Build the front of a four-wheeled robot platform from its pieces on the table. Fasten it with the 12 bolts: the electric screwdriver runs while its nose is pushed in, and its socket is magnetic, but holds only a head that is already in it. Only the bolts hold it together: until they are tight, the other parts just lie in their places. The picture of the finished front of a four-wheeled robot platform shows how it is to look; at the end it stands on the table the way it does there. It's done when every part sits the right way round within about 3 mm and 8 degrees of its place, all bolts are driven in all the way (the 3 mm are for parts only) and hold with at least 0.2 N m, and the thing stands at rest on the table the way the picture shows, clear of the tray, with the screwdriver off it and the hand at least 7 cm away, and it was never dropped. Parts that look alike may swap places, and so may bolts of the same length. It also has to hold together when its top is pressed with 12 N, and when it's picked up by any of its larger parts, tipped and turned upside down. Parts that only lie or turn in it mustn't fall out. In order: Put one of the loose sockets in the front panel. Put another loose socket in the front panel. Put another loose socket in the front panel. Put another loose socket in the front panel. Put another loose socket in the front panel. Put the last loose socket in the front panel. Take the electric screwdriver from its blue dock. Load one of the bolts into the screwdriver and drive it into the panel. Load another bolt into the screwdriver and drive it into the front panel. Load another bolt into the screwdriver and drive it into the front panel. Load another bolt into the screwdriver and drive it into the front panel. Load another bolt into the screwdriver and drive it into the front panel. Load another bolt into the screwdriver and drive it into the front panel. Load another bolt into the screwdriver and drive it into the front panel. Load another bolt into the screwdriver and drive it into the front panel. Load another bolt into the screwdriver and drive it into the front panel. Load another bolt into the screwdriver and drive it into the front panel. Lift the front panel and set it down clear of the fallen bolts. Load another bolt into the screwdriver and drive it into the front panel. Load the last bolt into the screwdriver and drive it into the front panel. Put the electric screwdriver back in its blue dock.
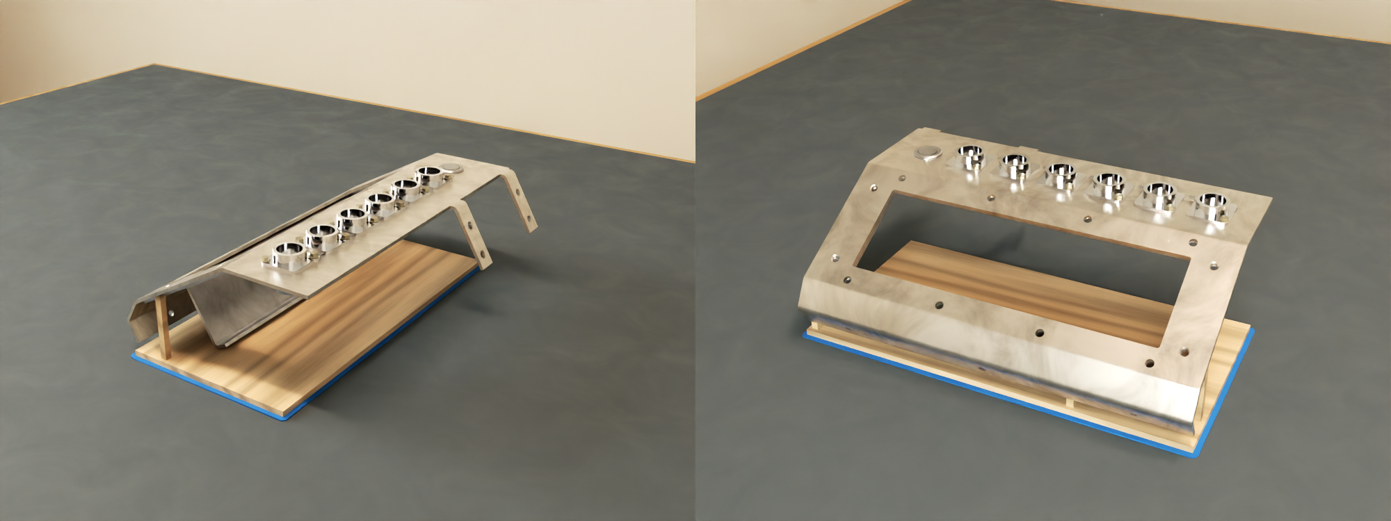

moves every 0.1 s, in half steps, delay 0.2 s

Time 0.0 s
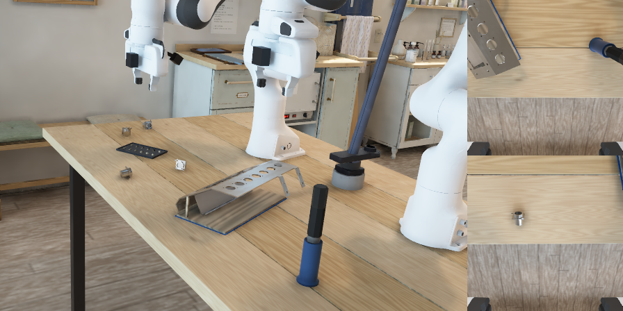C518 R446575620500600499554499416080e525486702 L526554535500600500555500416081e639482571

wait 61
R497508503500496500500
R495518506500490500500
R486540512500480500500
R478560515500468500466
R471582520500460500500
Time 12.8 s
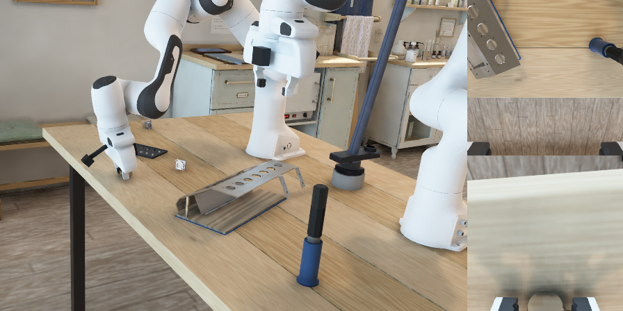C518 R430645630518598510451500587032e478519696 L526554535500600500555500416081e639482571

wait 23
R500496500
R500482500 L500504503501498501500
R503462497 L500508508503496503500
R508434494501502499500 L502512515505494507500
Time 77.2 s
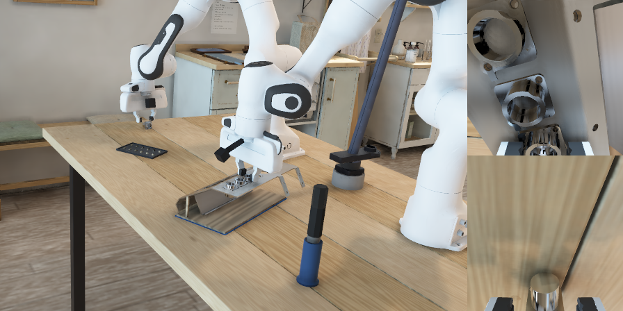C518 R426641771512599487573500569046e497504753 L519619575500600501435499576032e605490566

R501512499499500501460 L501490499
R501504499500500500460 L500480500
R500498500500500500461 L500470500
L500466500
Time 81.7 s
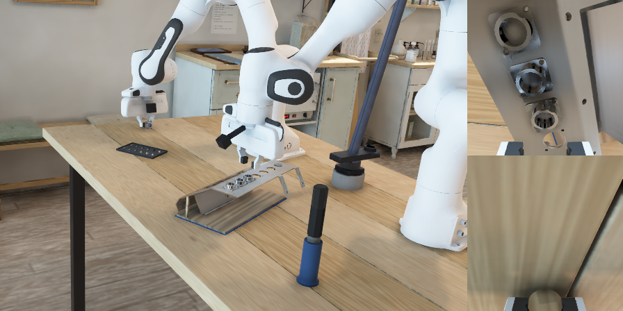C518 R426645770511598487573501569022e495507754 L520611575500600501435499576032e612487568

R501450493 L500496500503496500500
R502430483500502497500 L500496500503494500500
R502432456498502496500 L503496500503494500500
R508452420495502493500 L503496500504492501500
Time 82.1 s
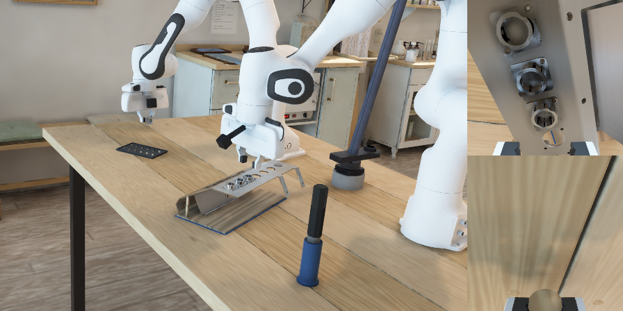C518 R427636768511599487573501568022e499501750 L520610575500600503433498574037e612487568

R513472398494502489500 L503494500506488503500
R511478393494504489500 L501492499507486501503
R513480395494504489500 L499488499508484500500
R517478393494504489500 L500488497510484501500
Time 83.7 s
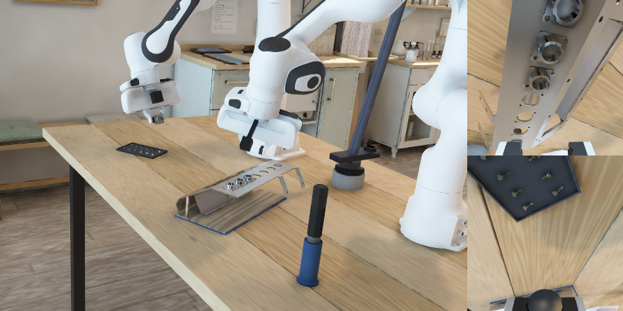C518 R448616684535589471579489561022e513487720 L521600575493595532405485526034e620484569

R547482402494504489500 L501484499515480495500
R551482403494504489500 L503484500515480492500
R553480404495502490500 L504484498515478492500
R554484403494502489500 L503484500515478492500
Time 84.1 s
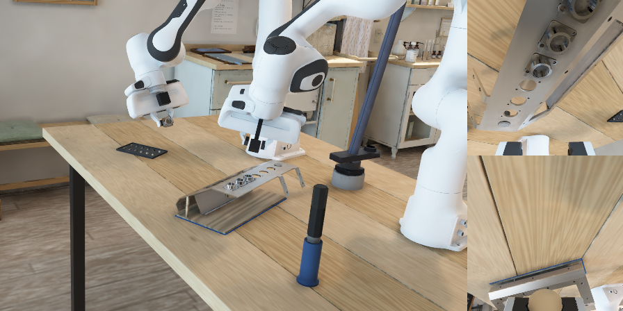C518 R458613663541585467579485559022e516486714 L522597574491591541401486508034e623484568

R556484404494504489500 L501486499517480491500
R558484404494504489500 L501484499517480491500
R558480407495504490500 L503484497517480491500
R560478408494504489500e502500489 L503482500517482491500
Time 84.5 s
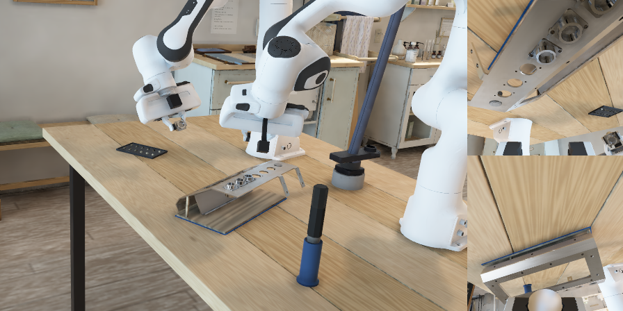C518 R470609643547580463579480557022e519486710 L522593574489586550401493491034e624483568

R561476410494504489500 L503484500517482491500
R563476408494502489500 L501484499515482489500
R566478408494502489500 L503486497515482489500
R568480408494504489500 L501488499514484491500
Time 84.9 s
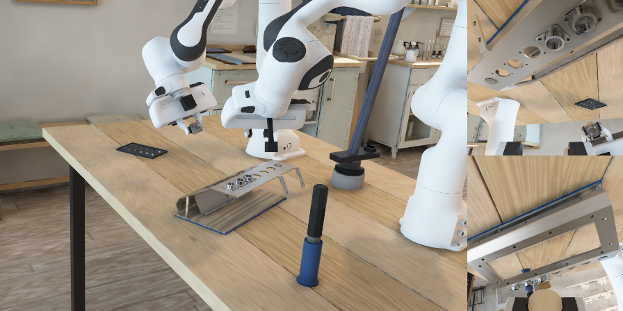C518 R483605623552575460579476556022e520486707 L523590574487580558403502476034e626483568

R570480412495504490500e481508488 L501490499512488492500
R573482418495502490500 L500490500510490493500
R573482421494502489500 L500490500510490493500
R576484420494504489500 L501492499508492494500
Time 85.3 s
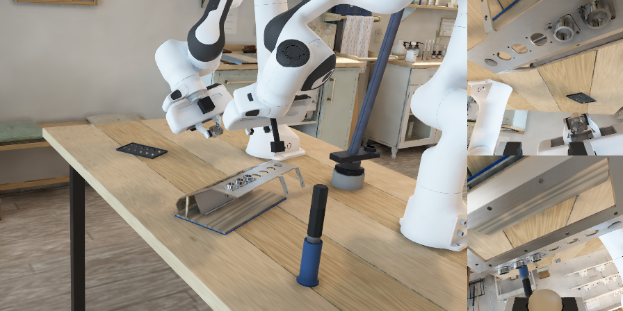C518 R499600605557570457578471555022e517487704 L523587574486576564406511466034e627483568

R573484423495504490500 L501494499507494495500
R569486428494502492500 L501496499506496497500
R553488443495502493500 L500498500504496498500
R537492463
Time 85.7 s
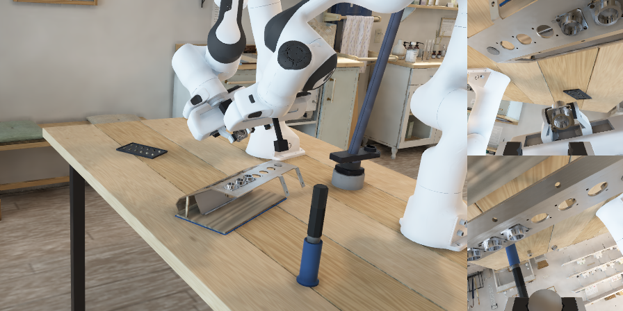C518 R515597589561564454577467555022e512490700 L523586574485573567409517462034e627483567

R516496482499502499500 L500498500501498499500
R505498494
hold
hold
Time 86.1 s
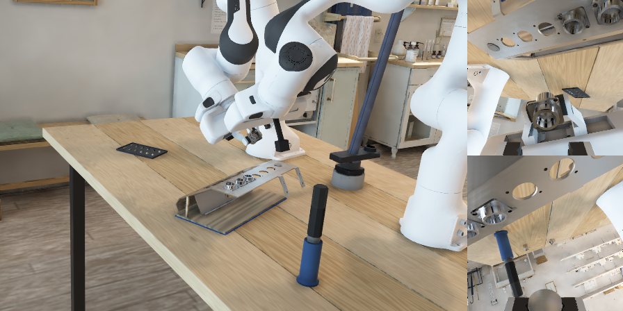C518 R522596582562562452576465554022e509493696 L523585574484572568410518460034e627483567

hold
hold
hold
R500500500
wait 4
L500504503
L499512510
L496520516
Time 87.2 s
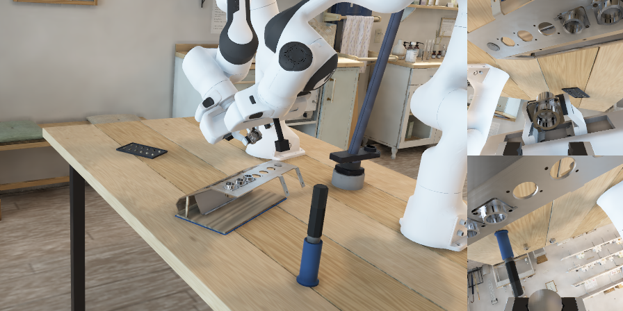C518 R522596582562562452576465554022e509493696 L523585574485572568410518460034e627483567

L494526521
L494526521
L495520517
L498512509
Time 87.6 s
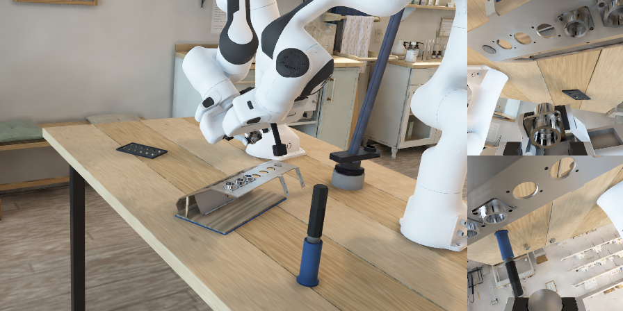C518 R522596582562562452576465554022e509493696 L522590577485572568410519460034e624483567

hold
hold
hold
L500500500
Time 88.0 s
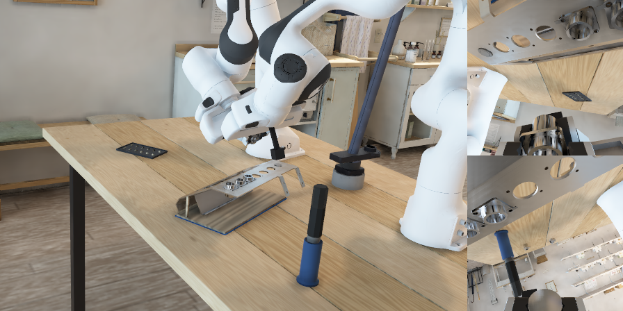C518 R522596582562562452576465554022e509493696 L522592579485572568410518460034e622484567

L500500500500500500466
hold
hold
hold
hold
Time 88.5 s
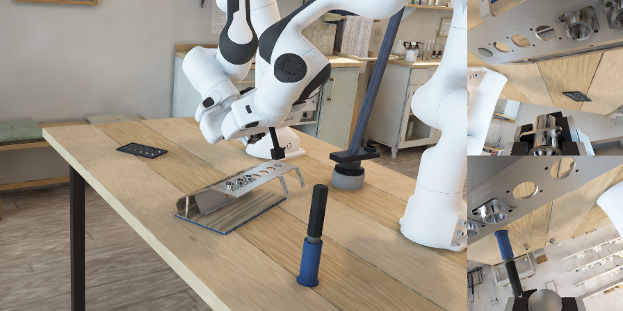C518 R522596582562562452576465554022e509493696 L522592579485572568410518460024e622484567

hold
hold
hold
hold
hold
R500500500500500500520
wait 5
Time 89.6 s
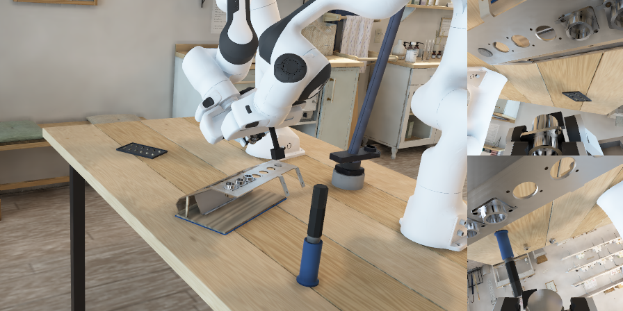C518 R522596582562562452576465554042e509493696 L522592579485572568410518460024e622484567

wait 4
R494496503
R485486511
R473472524 L500496497499502501500
R459460538501500501500 L504488490496504504500
R449454556503500506500 L504492490485514511500
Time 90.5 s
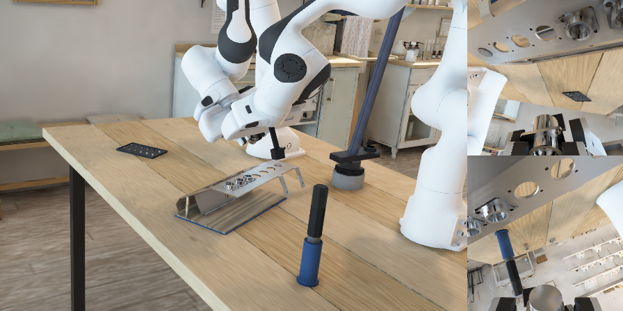C518 R520595583562562452576465554042e510492697 L522592579485572568410519460024e622484567

R446456576507498510500 L504506498470532521500
R447462587512498514492 L506522511456550527500
R446464591513500515500 L506526514450560530500
R446460591512500514500 L506530517449566526500
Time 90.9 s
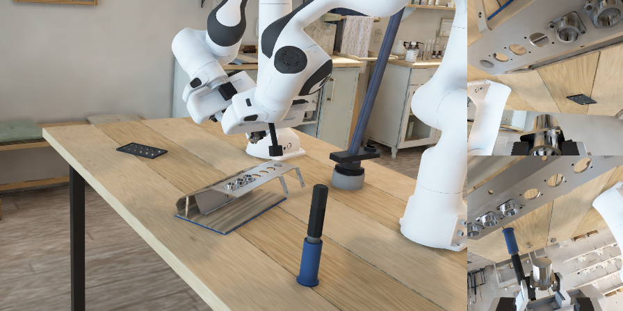C518 R511586594560565454578467554042e531485701 L522592578486578562405507470024e624483568

R449456591512500514500e595514498 L506530514448570521500
R449456591513498515500 L506530514450574516500
R446458591513498515500 L503528514451576512500
R444460593513498515500e540512498 L503534514456572506500
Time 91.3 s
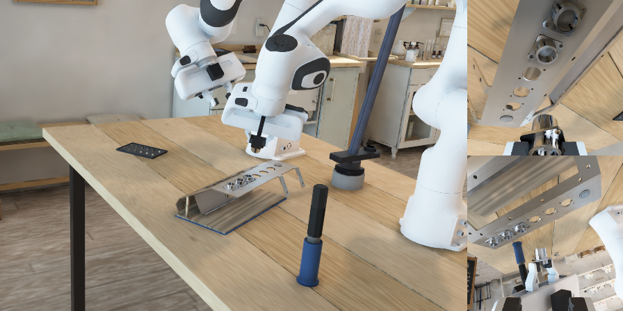C518 R498576615550576460582473550034e562487700 L524598580494595531405485526024e624484571

R447460590513498515500 L502540513462564500500
R448462588513500515500 L503542508474544498500
R448462586512500514500e518508495 L502538507487520499500
R456468571510498512500 L500526503
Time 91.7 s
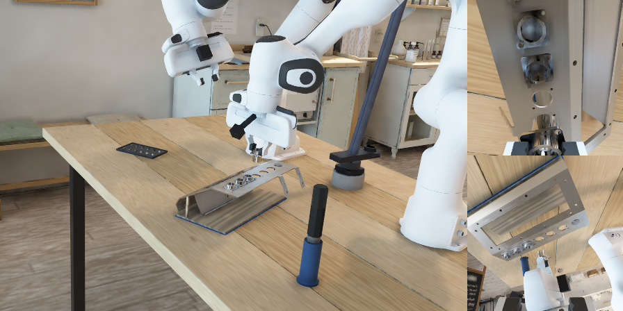C518 R488569632542584466584477549034e569489700 L525605582500600505427496569024e619485571

R471478549509498508500 L501512501
R486490527 L500502500
R493496510
R497500503
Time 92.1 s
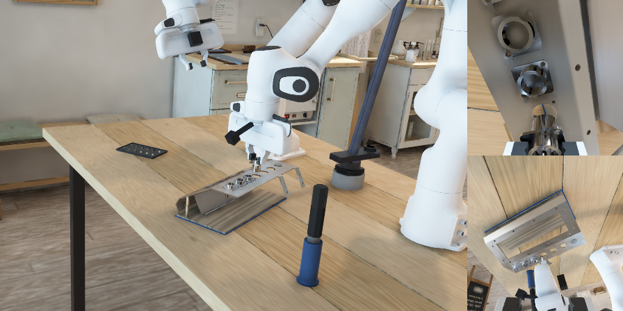C518 R479562647535589472586481548034e572490699 L525611583500600500434501575024e615486570

hold
hold
hold
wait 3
L500502500503500497500
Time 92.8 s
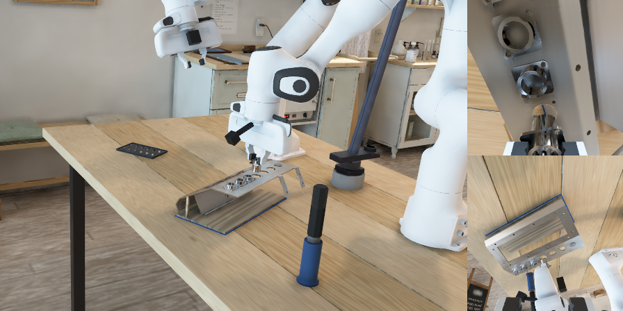C518 R478562648535590473586481548034e571490699 L525611583500600500433500575024e615486570

L500510500508502491500
L500514500512500487500
L500516500514500485500
L499510499509500490500
L499508499
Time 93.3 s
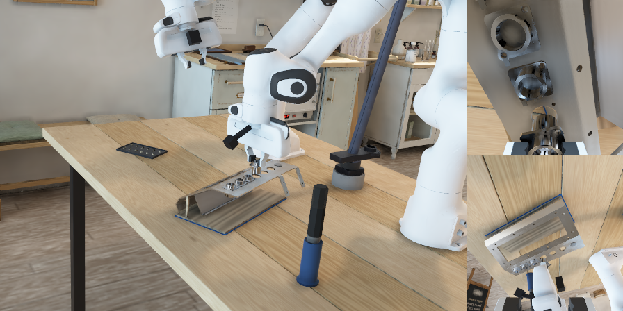C518 R478562648535590473586481548034e571490699 L525612583506600505434500575024e612487569

L499504499
L499502499
L497502497
hold
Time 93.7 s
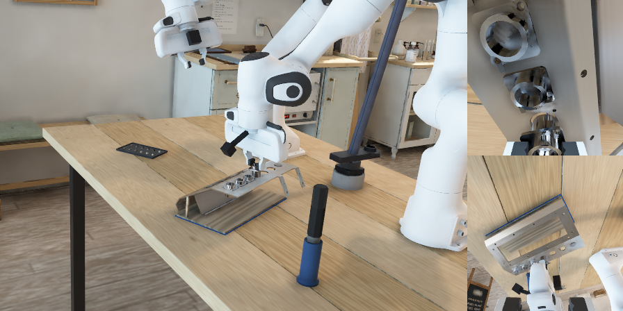C518 R478562648535590473586481548034e571490699 L525614583510599509434500575024e609488568

L497502497
hold
L499500499499500501500
L500500500496500507500
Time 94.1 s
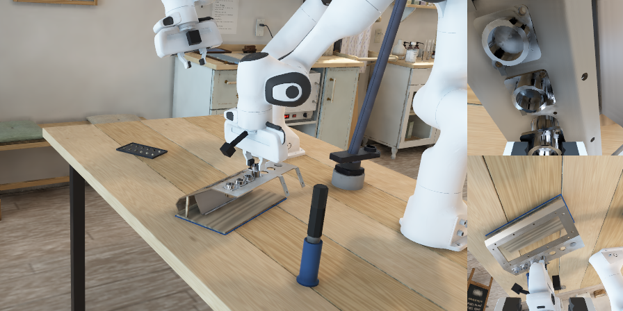C518 R478562648535590473586481548034e571490699 L524614583511599509434500575024e609488567

L501500501493500510500
L503500503491500510500
L503500503489500509500
L503502503492500509500
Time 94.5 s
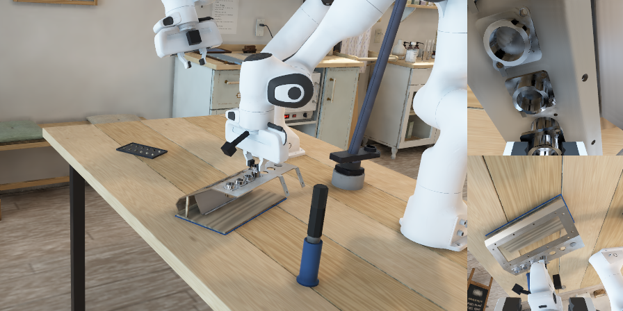C518 R478562648535590473586481548034e571490699 L524615583507600506434500575024e610488568

L503502503495500506500
L503500503497500503500
L501500501
hold
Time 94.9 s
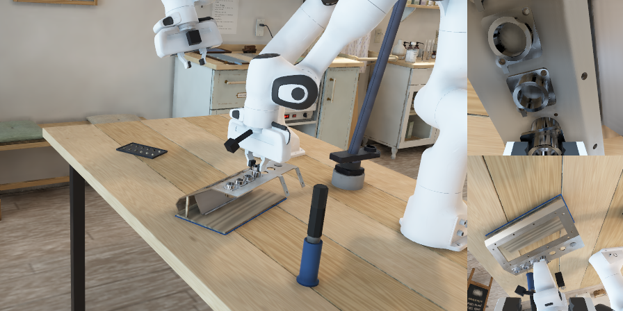C518 R478562648535590473586481548034e571490699 L525615583501600500434500575024e611487569

hold
L501502501
L501506501
L503510500
L503512500
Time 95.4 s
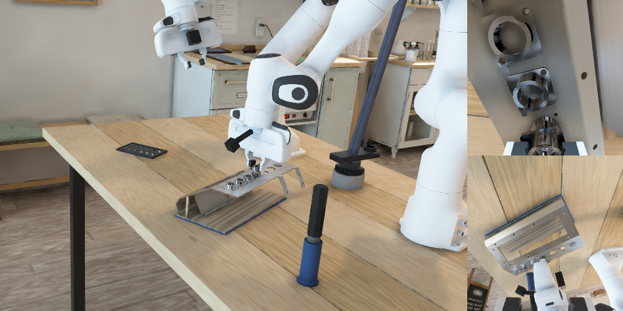C518 R478562648535590473586481548034e571490699 L525615583500600500434500575024e611487569

L501512501
L501512501
L500510500
L501508501
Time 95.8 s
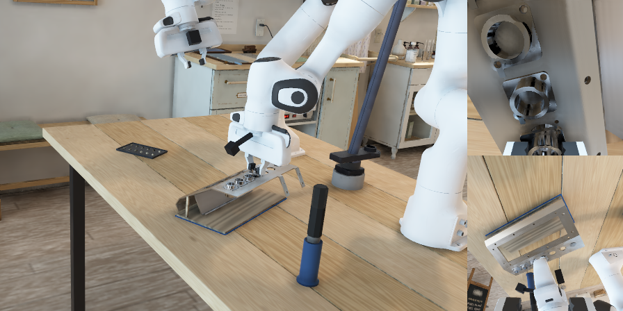C518 R478562648535590473586481548034e571490699 L525618583500600500434500575024e610488569

L501506501
L501504501
L500506500
L500506500
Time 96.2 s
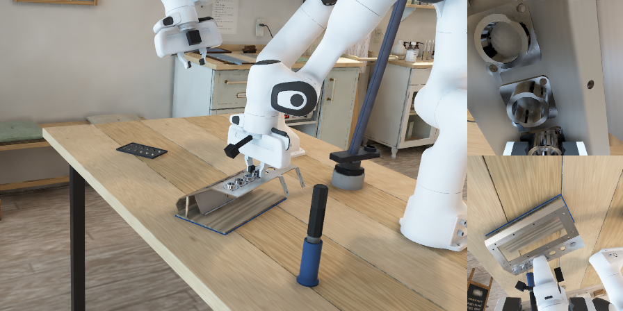C518 R478562648535590473586481548034e571490699 L525619583500600500434500575024e608489568

L500500500
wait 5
L500500500500500500514
L500500500500500500508
hold
hold
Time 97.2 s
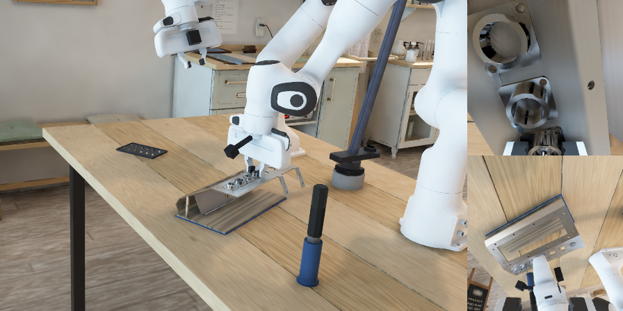C518 R478562648535590473586481548034e571490699 L525619583500600500434500575024e608489568

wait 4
L500498500
L500492500
L500482500
L500470500
